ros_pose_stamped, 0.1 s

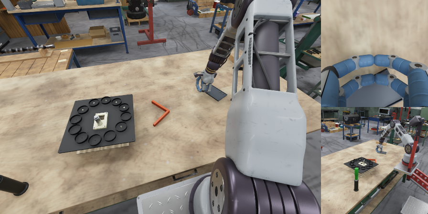R 876 -272 24, 11 11 -99, 99 -9 10, 0, tips 19 -7 130, 18 6 130, -18 7 131, -18 -7 131. Base. Head -16 48. Camera 290 168 614, 64 -18 -74, -27 -96 0
pose: {position: {x: 0.8762, y: -0.2719, z: 0.0242}, orientation: {x: -0.734, y: -0.675, z: -0.076, w: 0.005}}
gripper: {position: 0.0000}
thumb: {thumb_x: 0.0188, thumb_y: -0.0067, thumb_z: 0.1304}
index: {index_x: 0.0184, index_y: 0.0062, index_z: 0.1305}
middle: {middle_x: -0.0184, middle_y: 0.0067, middle_z: 0.1311}
ring: {ring_x: -0.0184, ring_y: -0.0071, ring_z: 0.1310}
base: {forward: 0.0000, left: 0.0000, turn_left: 0.000}
head: {pan: -0.277, tilt: 0.838}

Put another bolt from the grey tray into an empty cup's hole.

pose: {position: {x: 0.8588, y: -0.2595, z: 0.0282}, orientation: {x: -0.652, y: -0.754, z: -0.079, w: 0.006}}
thumb: {thumb_x: 0.0188, thumb_y: -0.0051, thumb_z: 0.1292}
index: {index_x: 0.0184, index_y: 0.0040, index_z: 0.1290}
middle: {middle_x: -0.0184, middle_y: 0.0028, middle_z: 0.1291}
ring: {ring_x: -0.0184, ring_y: -0.0042, ring_z: 0.1297}
